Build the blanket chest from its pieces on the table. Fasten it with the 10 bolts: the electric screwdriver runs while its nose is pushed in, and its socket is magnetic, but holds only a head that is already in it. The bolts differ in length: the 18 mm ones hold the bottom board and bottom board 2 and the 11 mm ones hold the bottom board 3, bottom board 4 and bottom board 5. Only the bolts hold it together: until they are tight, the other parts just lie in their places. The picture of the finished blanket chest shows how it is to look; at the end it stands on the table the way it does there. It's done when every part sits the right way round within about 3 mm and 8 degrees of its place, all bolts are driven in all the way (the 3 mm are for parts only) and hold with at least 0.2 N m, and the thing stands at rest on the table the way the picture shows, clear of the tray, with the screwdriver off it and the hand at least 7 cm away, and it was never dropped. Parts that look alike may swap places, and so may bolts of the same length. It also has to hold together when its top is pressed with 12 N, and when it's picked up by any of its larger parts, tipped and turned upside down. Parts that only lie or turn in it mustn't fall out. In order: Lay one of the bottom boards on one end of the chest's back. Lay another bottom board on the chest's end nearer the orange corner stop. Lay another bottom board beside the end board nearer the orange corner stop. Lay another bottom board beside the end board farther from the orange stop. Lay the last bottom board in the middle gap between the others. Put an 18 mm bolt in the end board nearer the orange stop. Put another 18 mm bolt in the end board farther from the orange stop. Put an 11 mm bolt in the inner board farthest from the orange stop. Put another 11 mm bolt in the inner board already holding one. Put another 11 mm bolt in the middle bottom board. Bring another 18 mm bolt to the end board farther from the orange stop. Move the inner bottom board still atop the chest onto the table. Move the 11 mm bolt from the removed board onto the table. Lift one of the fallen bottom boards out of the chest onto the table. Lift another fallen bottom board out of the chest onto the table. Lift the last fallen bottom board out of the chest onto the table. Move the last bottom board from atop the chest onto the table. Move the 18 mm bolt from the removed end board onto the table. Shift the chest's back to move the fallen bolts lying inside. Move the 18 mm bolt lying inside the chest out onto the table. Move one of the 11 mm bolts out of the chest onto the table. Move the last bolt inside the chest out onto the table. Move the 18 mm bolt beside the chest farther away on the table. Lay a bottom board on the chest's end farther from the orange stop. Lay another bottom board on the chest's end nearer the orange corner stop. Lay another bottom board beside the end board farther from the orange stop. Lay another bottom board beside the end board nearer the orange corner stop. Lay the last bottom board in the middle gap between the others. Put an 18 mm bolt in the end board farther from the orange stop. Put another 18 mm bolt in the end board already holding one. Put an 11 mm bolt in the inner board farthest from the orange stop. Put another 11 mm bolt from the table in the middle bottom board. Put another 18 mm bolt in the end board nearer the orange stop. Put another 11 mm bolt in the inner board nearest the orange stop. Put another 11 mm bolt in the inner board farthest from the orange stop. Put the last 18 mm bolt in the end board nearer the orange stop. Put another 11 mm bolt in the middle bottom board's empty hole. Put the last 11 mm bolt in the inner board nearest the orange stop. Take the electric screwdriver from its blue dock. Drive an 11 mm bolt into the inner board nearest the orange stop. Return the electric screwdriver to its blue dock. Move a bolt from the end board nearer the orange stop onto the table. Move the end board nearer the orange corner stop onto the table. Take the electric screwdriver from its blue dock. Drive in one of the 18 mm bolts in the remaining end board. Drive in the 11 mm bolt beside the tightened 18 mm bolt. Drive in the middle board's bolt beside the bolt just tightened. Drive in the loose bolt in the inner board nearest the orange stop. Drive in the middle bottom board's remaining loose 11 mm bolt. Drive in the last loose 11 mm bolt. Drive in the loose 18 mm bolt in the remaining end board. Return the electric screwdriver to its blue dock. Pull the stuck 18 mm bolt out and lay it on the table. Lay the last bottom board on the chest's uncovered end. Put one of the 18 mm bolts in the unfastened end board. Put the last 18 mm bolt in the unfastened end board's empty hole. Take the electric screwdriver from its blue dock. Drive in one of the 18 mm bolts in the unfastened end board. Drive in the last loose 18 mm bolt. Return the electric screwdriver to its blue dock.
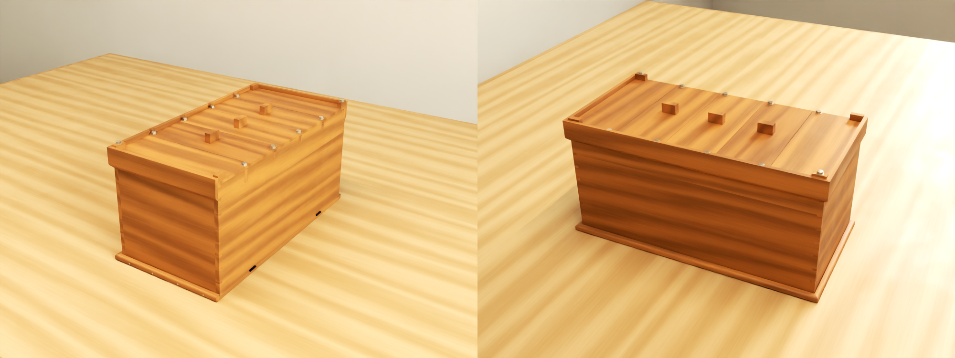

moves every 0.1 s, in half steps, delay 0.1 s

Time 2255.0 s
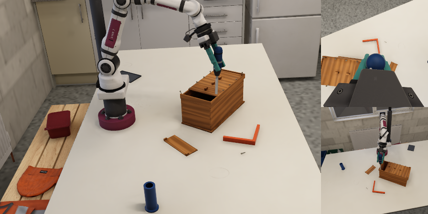C529 R550671624537589474446498416034

R565492597502490496500
R561492597500490496500
R557492597500490496500
R555490599500490496500
R559492597500490496500
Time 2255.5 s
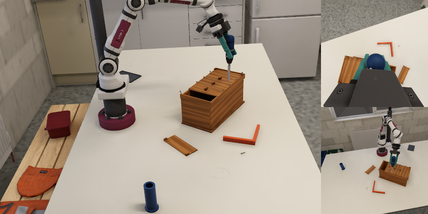C529 R565669646540588476452498412034

R561492595500490496500
R561496589502490496500
R554498581502492496500
R544506568500494496500
R533510552500494496500
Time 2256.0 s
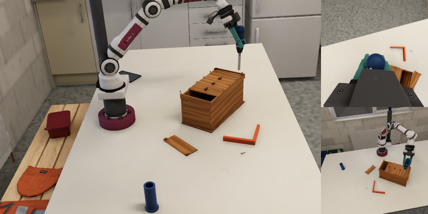C529 R579668669543588479459499409034

R520512531
R509510516
R504506506
hold
hold
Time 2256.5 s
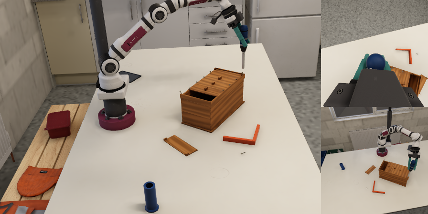C529 R584670677546587480461499408034

hold
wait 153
R498506500
R498514500
R496518500
R494518498
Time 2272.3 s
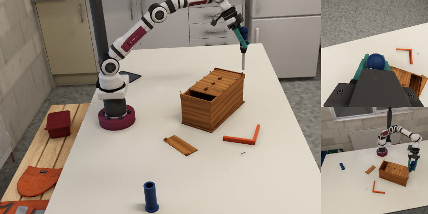C529 R584673677545587480461499408034

R496514498
R500510498
R502506500
R500508500
R500510500
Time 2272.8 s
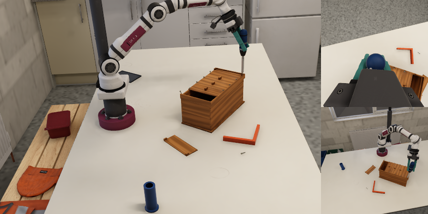C529 R583675677545587480461499408034

hold
R500510500
R500512502
hold
hold
